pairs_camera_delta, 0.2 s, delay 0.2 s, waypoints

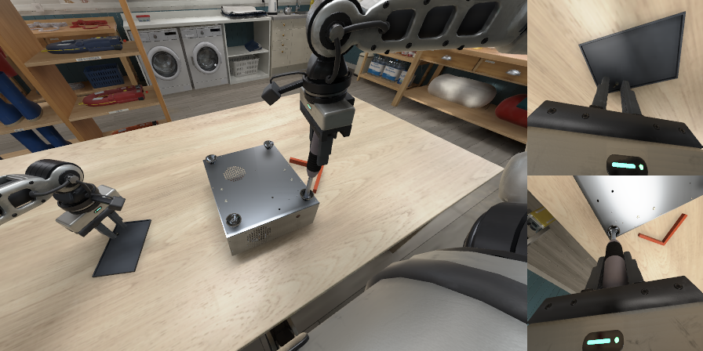R 113 -46 386, 13 68 72, -17 -70 69, 31. L -404 148 517, 1 71 71, -34 67 -66, 22. Base. Head -27 45. Camera 500, 0 -71 -71

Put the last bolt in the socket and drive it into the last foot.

R: position x=+1 y=-1 z=+1 rotation rx=-0.3 ry=-0.3 rz=+0.5 grip=-30 | L: position x=+0 y=+0 z=+0 | base forward=+0 left=+0 turn_left=+0.1 | head pan=+0.4 tilt=+0.0
